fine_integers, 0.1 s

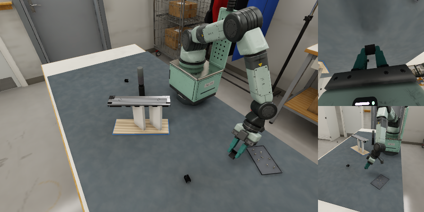R 181 484 839, 47 5 -88, -6 100 3, 27. Camera 703 676 1482, -42 -64 -65, -84 55 0
18100,48375,83909,-691,26538,594,2714

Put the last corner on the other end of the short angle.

19014,46699,86623,133,29177,721,0
